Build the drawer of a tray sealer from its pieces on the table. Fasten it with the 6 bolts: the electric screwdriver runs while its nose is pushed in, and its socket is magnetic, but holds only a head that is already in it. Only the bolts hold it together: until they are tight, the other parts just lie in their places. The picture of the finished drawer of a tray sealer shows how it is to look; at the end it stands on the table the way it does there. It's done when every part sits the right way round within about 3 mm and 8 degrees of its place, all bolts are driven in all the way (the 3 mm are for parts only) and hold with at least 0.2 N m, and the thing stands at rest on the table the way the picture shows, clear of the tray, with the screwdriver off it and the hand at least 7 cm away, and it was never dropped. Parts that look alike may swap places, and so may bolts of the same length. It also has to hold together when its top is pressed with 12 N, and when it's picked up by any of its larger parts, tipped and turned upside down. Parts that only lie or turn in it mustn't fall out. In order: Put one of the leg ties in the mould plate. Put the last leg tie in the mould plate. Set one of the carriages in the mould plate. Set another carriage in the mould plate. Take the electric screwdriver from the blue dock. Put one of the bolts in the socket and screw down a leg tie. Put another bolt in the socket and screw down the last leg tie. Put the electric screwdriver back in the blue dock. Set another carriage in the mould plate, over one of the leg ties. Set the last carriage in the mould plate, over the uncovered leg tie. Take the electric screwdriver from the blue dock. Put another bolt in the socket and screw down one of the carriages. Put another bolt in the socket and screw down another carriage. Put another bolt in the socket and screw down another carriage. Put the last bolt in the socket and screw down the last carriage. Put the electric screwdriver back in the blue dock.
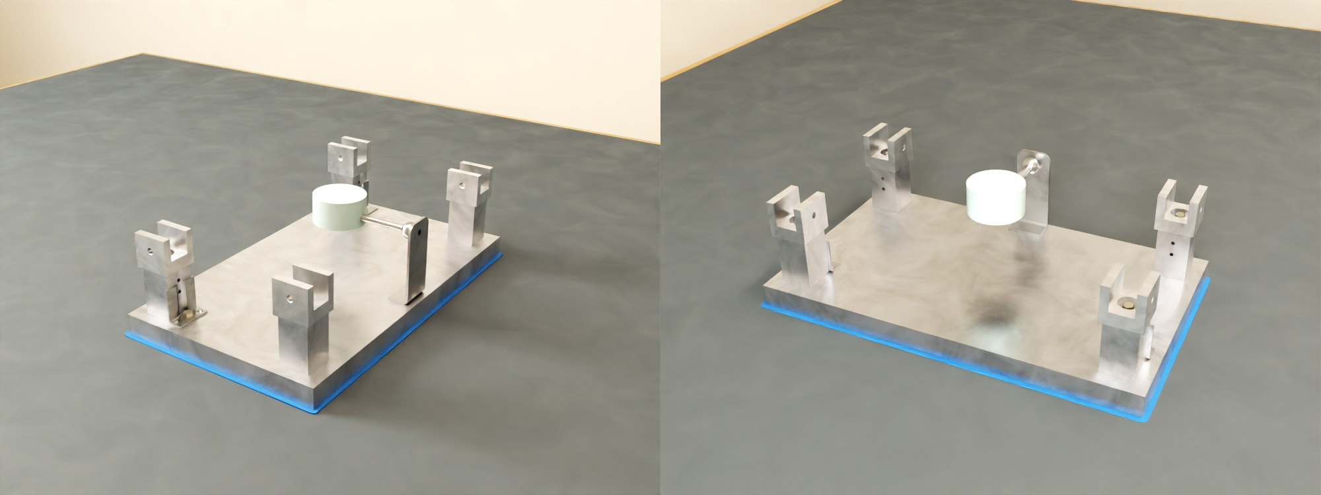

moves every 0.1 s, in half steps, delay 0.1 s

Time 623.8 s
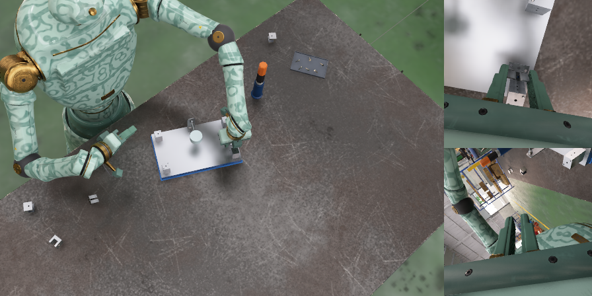C566 R443890441558534574456589494010e354914417 L527945455495599512597501525030e514855510

L500498500
L499498502500500500500
hold
hold
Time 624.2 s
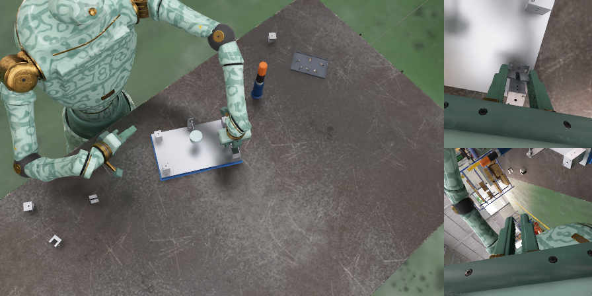C566 R443890441558534574456589494010e354914417 L527945455496599512597501525030e514855510

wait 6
L503500497
L505502491
L508506485
L508510478498498499500
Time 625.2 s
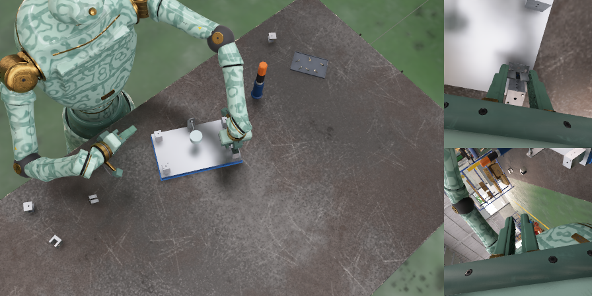C566 R443890441558534574456589494010e354914417 L528945453495599512597501525030e513856509

L508510478
L506510484
L504508493
L501508498
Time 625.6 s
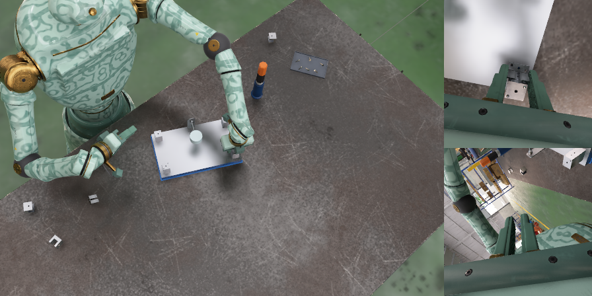C566 R443890441558534574456589494010e354914417 L529947450496599512597501526030e510859505

L501506498
L500506500
L500506500
hold
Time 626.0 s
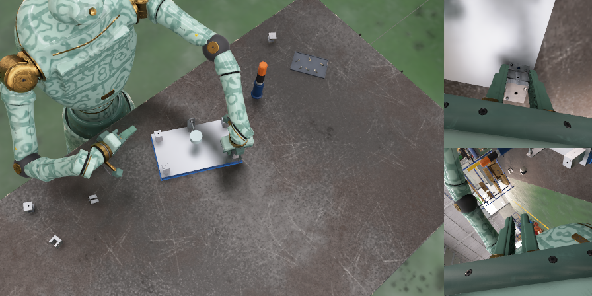C566 R443890441558534574456589494010e354914417 L530949449496599511597501526030e510861504

L500502500
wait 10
L502500501
L502500501500500500515
L502500501500500500511
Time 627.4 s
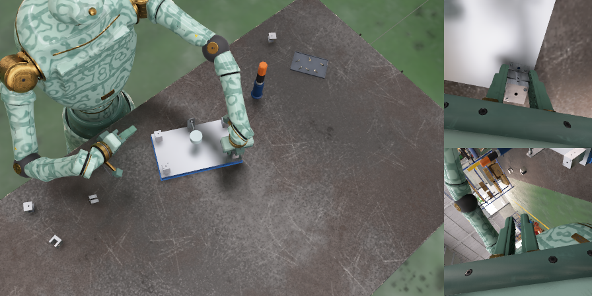C566 R443890441558534574456589494010e354914417 L530949449496599512597501526030e509861504

hold
L500498500
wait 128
R499500502499500502505
R494504498499502504500 L499492502
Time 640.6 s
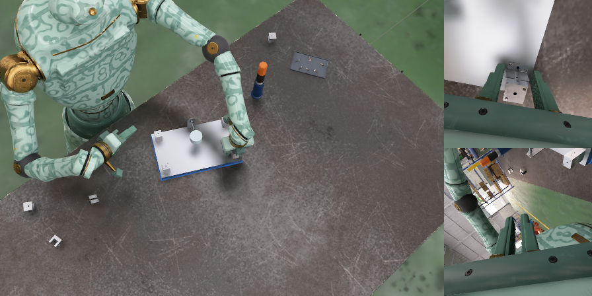C566 R443890441558534574456589494010e354914417 L530949449496599512597501526041e509862504

R489512491499506513507 L499484502
R482526481500512527500 L498470499
R472540471500516543507 L498454496500502500504
R460552460500524555500 L487442497495504503500
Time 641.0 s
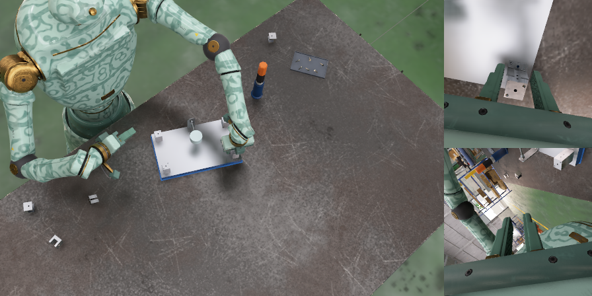C566 R441893439557540571446584496017e350912415 L530946449496599512597501526041e510859504

R450562451499532562507 L470436498489506506500
R444566446496538565500 L449438501482508511500
R440568445495542567507e451448471 L428446503474512517500
R440568445492546564500 L414450504467518519500
